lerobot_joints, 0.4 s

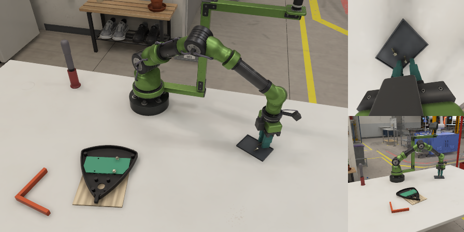R joints -57 50 27 81 -43 64 140, 138 489 19, 0 0 -100, -92 -39 0, 22. Camera 1006 356 878, -72 -18 -67, -24 97 0
{"j1.pos": -57.2, "j2.pos": 50.5, "j3.pos": 27.1, "j4.pos": 80.6, "j5.pos": -43.2, "j6.pos": 64.2, "j7.pos": 140.1, "grip.pos": 23}

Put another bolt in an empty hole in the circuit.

{"j1.pos": -57.2, "j2.pos": 50.5, "j3.pos": 27.0, "j4.pos": 80.6, "j5.pos": -43.2, "j6.pos": 64.2, "j7.pos": 140.0, "grip.pos": 18}
